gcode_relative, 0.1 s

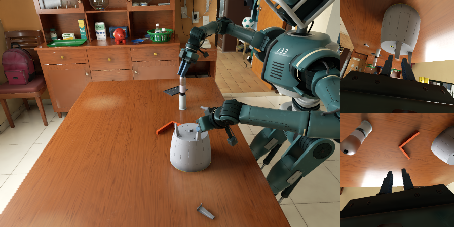R 509 -185 270, 39 16 -91, -39 92 0, 25. L 461 252 213, 29 -68 -67, 92 38 0, 25. Base. Camera 593 1052 716, -1 -88 -48, -100 3 -3

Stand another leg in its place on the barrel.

T2 G91 G1 X-2.0 Y5.9 Z11.1 A1.1 B0.2 C-1.9 S43.9
